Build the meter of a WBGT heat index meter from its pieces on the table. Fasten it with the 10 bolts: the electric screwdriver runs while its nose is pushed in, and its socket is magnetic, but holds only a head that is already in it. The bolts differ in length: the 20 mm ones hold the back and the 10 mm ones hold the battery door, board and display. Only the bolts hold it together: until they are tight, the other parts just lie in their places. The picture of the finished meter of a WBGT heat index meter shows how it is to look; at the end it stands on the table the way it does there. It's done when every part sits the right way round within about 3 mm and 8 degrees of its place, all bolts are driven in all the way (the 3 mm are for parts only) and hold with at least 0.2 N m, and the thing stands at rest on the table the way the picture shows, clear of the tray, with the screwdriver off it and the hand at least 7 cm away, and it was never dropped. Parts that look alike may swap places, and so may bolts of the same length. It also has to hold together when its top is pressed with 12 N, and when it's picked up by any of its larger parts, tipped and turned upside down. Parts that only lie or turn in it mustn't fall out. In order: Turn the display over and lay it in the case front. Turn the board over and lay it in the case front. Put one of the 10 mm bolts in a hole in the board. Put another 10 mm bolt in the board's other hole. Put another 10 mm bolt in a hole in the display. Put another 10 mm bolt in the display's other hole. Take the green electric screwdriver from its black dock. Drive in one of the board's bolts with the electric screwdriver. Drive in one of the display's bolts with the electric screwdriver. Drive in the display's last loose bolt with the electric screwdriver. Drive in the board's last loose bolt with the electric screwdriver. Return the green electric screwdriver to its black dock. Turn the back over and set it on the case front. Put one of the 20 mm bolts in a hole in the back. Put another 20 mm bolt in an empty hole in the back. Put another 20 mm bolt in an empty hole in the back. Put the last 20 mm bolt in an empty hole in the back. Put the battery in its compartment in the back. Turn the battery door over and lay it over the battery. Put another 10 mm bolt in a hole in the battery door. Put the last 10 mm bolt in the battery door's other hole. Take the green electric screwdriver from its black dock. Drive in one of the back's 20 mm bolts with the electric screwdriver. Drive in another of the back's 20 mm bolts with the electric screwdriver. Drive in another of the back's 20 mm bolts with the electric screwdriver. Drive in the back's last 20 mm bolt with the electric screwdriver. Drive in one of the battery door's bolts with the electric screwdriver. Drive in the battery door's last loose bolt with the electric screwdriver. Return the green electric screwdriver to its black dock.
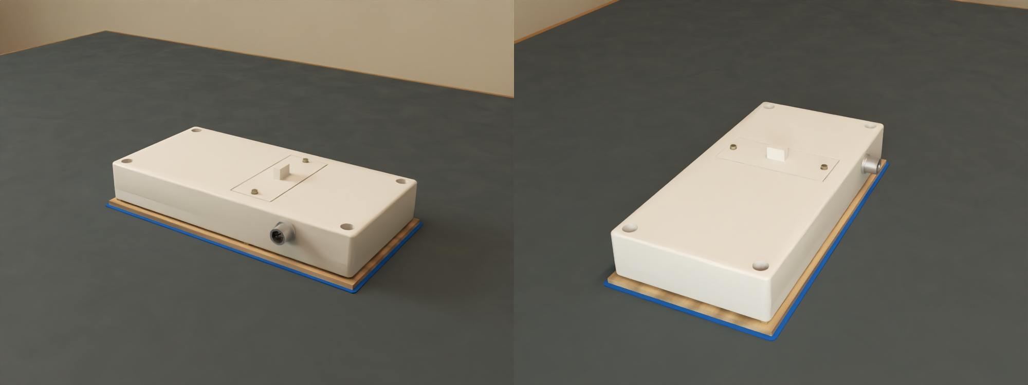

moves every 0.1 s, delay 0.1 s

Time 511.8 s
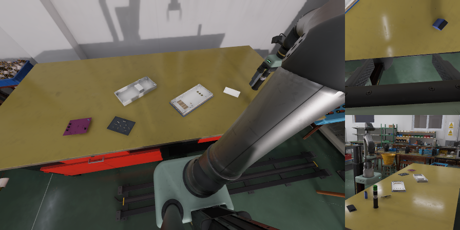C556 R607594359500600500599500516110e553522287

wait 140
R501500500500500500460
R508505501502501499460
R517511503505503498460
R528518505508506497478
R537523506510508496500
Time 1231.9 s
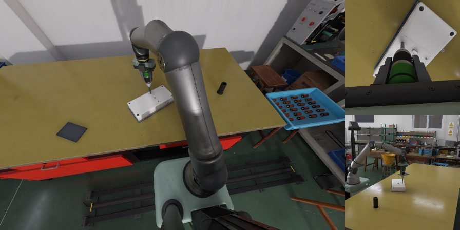C556 R462619396500600500597500477036e503539318

R501505500
hold
hold
hold
hold
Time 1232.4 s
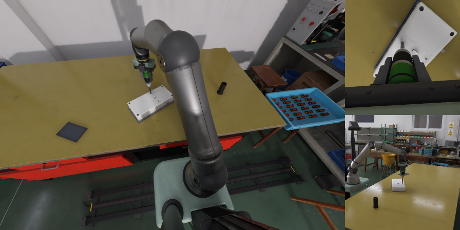C556 R462619396500600500597500477036e503538318

hold
hold
R500505501
hold
hold
R501505500
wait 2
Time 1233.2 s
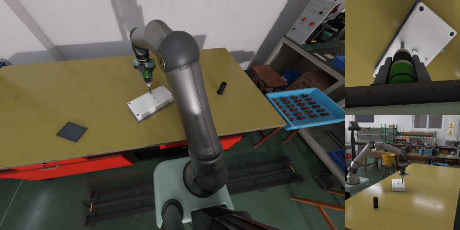C556 R462619396500600500597500477036e503539318

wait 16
R500503501500499500500
R500499501500498500500
R500495501500497500500
R501492501
R501490501
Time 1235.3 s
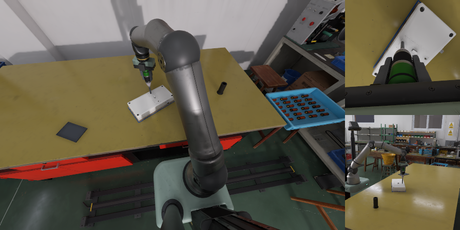C556 R462618396500600500598500480036e504538318

hold
hold
hold
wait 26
R500498500
R498491499
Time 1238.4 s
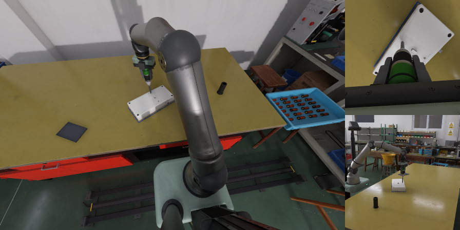C556 R462616396500600500598500480036e504538318

R496483497500501500500
R484484490500506500500
R471491482500512500500
R463496477500516499500
R463496475500517500500
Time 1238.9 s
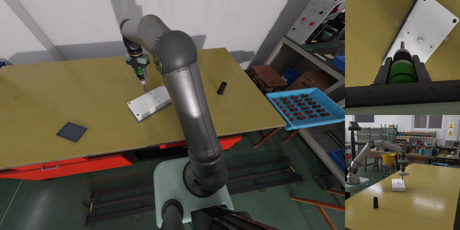C556 R453610390500600500595500468036e501537315

R463497474500517500500
R464498473500517500500
R465500474499516500500
R468502477499515500500
R478508484500510500500
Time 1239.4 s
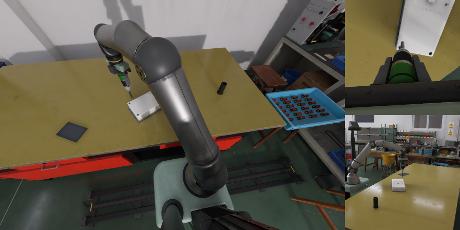C556 R432610375501600499578499438036e490538308

R489514493500505501500
R497511498
R499504500500500500500
hold
hold
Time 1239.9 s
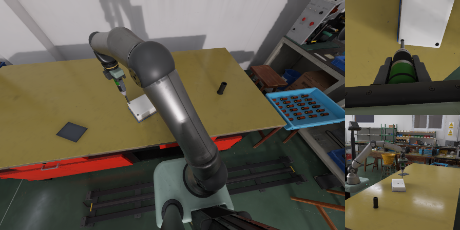C556 R429615373500600499575500434036e489539308

hold
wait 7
R501501500
R501504500
R501505500
R501505500
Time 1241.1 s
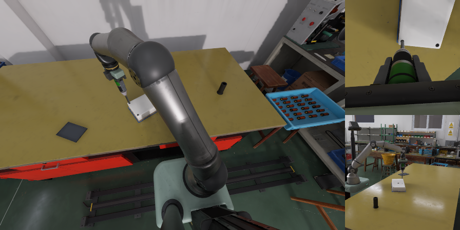C556 R429616373500600499575499434036e489539308

R501505501
R501506501
R501506500
R501505500
R501506500
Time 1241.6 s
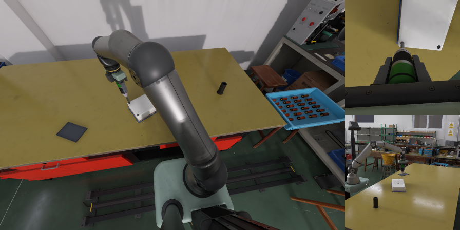C556 R430619373500600500575500434036e488540309

hold
R500502500
R500501499
R500503500
R501504500
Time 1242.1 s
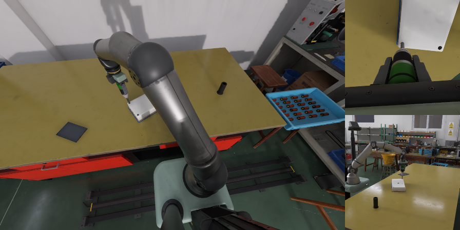C556 R430621373500600500575500434036e488540309

R501506500
R501506500
hold
R501504501
hold
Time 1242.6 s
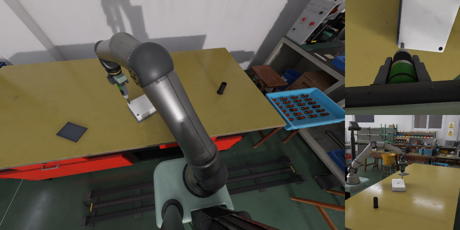C556 R430622373499600500576500435036e488540309

R501505501
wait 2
R501505501
hold
R501505501
hold
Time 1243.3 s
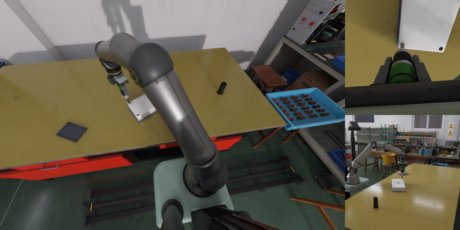C556 R429623373499600499576500435036e488541309

R501506500
hold
hold
R501505501
hold
hold
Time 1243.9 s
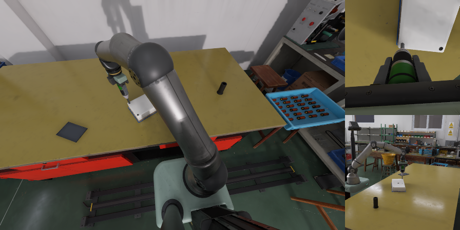C556 R429623373499600499576500434036e488540309

hold
R501506501
hold
hold
R501505500
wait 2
R501506501
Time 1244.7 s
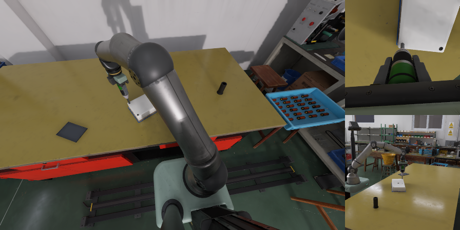C556 R429623373499600499576500434036e488540309

hold
R501505501
hold
hold
hold
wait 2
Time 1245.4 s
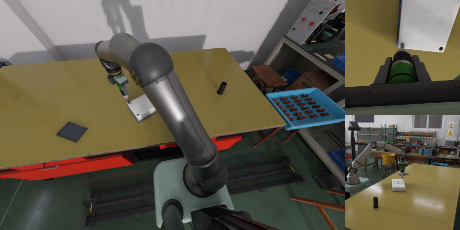C556 R429623373499600499576500434036e488541309

hold
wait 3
R501503500
R500499500501498499500
R500495500500497499500
R500493501500498499500
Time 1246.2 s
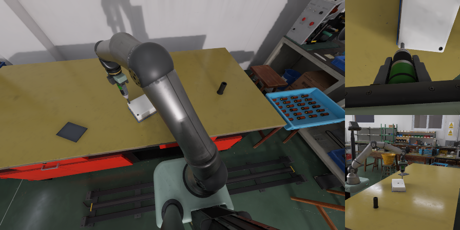C556 R429622373499600500576500435036e488540309

R500491500
hold
hold
hold
hold
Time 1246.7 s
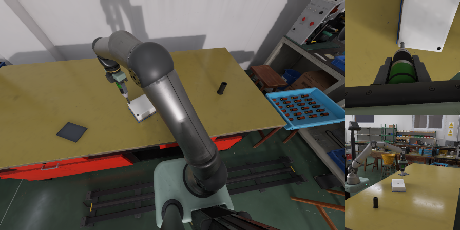C556 R429620373500600500577500437036e488540309

hold
hold
hold
hold
hold
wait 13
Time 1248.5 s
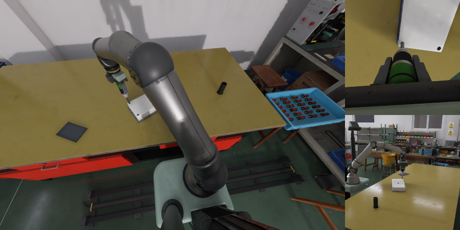C556 R429620373500600500577500437036e488540309

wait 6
R500497500
R501489500
R504480501
R517477502
R531480503
R541484503
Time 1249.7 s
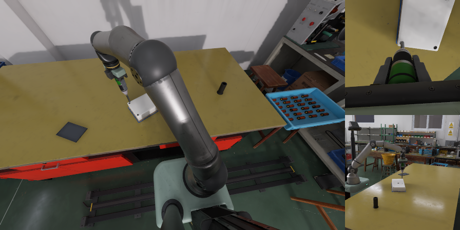C556 R433613374500600500578500437036e491538307

R544487503
R545489503
R545489503
R545489503500500500500
R544489503
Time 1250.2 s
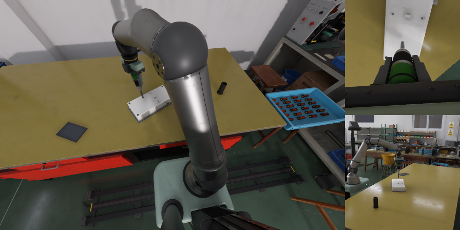C556 R456607375500600500577500437036e504529302

R541492503
R536497502
R524506501
R512511501
R504509501
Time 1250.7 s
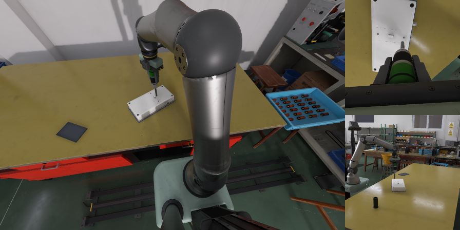C556 R476605377500600500577500437036e513525297

hold
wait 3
R500499499
hold
hold
hold
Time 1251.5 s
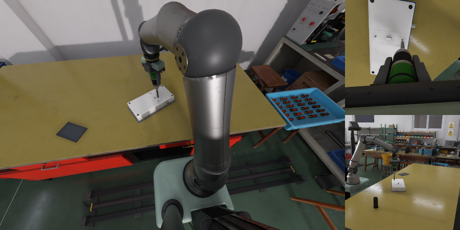C556 R477608377500600500577500437036e513525298

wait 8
R500501500
R500503500
R500505500
R500505500
R500504500
R500504499
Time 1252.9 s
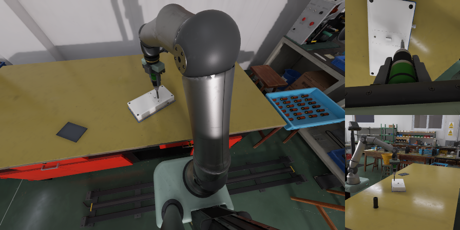C556 R477610377500600500577500437036e513525298

R500505499
R499505499
R499504500
R500504500
R500505500
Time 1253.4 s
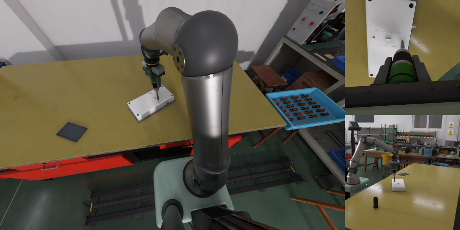C556 R477613377500600500577500437036e512526299

R500505500
R500504499
R500504499
R500505500
R500505500
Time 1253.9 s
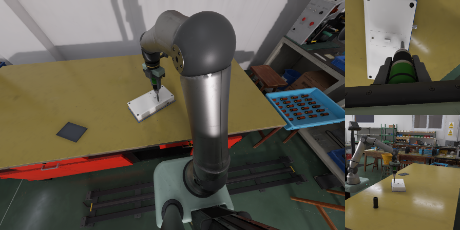C556 R477616376500600500577500437036e512526300

R500505500
hold
hold
R500503500
R500503500
